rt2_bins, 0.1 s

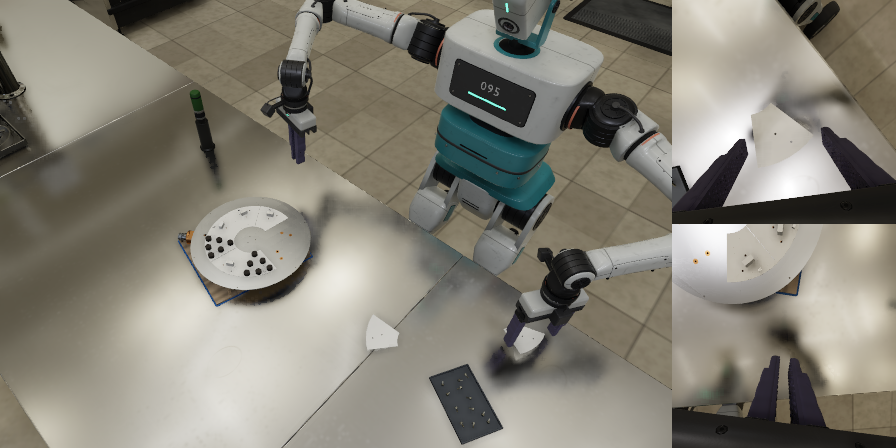R 401 -380 129, 0 0 -100, -23 -97 0, 13. L 384 359 31, -1 1 -100, -84 54 2, 100. Base. Camera 1085 381 1025, -49 -44 -76, -68 73 1

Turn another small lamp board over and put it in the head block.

0 128 128 128 128 128 128 229 128 128 124 128 128 128 56 128 128 128
